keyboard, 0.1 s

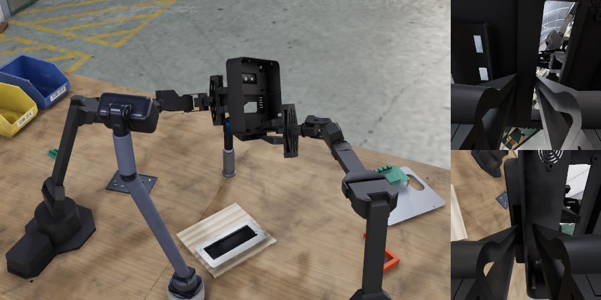R 84 990 1304, -85 34 40, -6 -82 57, 18. L 40 926 1384, 86 -33 -38, 5 81 -58, 22. Camera 1282, -1 63 78, 100 2 0

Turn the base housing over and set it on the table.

R> x9 L> x5
